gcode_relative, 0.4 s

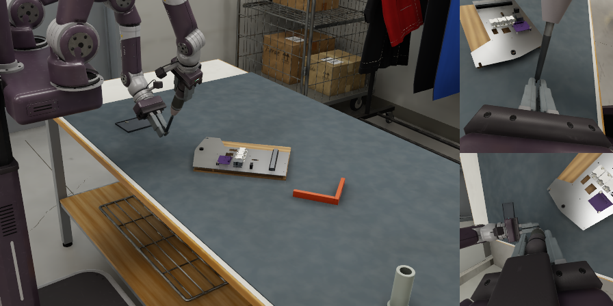R 429 -98 234, 19 49 -85, 19 -87 -46, 36. L 409 -1 66, 9 -74 -66, -99 -12 0, 9. Base. Camera -430 -1482 845, 54 71 -45, 80 -59 2

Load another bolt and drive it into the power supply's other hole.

T1 G91 G1 X0.2 Y-5.7 Z11.3 A0.0 B0.0 C0.0 S26.1
T2 G91 G1 X0.0 Y0.0 Z0.0 A0.0 B0.0 C0.0 S9.7
